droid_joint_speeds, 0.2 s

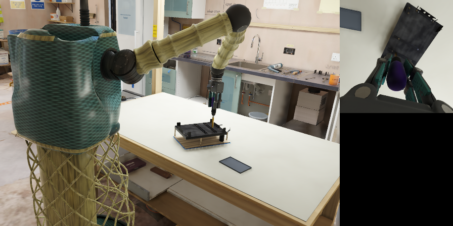R joints 146 55 8 114 108 52 63, 621 -473 242, 1 0 -100, 52 86 0, 32. Torso joints 741. Base. Camera -1063 -977 800, 85 40 -34, 44 -90 4

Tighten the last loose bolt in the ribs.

[-0.24, -0.37, 0.23, -0.12, 0.28, -0.12, 0.97, 1.00, 0.000, 0.000, 0.000, 0.00]
